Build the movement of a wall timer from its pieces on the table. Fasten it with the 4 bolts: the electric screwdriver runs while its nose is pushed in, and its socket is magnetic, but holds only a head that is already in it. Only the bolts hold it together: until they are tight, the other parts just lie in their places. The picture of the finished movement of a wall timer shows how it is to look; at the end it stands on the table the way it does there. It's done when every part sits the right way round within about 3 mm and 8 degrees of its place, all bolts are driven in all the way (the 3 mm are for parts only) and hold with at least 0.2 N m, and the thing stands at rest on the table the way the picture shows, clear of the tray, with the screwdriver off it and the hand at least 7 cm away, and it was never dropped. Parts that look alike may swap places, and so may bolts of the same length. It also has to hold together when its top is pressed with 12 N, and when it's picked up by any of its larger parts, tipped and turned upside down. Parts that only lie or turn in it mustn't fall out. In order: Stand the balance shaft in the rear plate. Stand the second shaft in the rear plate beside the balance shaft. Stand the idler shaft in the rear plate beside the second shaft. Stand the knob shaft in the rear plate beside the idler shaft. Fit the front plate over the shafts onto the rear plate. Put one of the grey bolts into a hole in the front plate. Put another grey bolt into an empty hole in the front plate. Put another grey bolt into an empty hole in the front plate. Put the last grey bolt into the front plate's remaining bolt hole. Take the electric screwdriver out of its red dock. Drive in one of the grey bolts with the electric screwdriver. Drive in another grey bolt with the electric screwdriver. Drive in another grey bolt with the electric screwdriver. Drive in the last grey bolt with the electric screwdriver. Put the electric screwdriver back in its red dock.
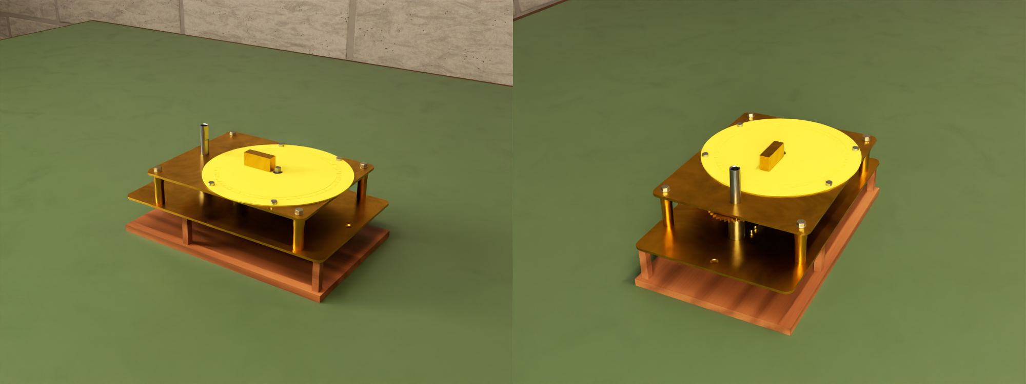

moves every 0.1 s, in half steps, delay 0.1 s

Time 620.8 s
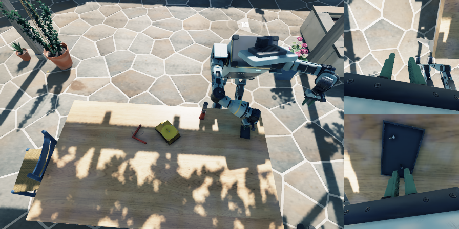C560 R651850425500600501402500479011e583785462 L747789443499599486404503527030e792765505

R502512499500496500500
R502512499
R499508498500498500500
R497504499
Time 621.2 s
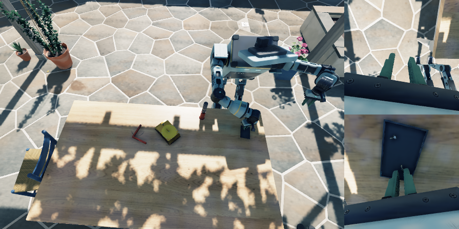C560 R651852425500600501403500477011e584786462 L747789443499599486404503527030e792765505

hold
hold
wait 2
R500502500
R498506501
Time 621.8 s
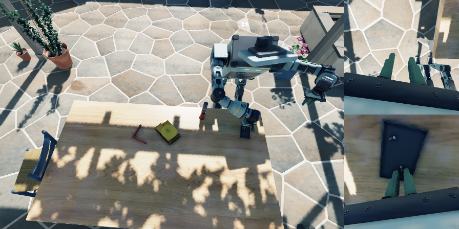C560 R651853425500600501403500477011e584786462 L747789443499599486404503527030e792765505

R498508501
R498508501
R498508501
hold
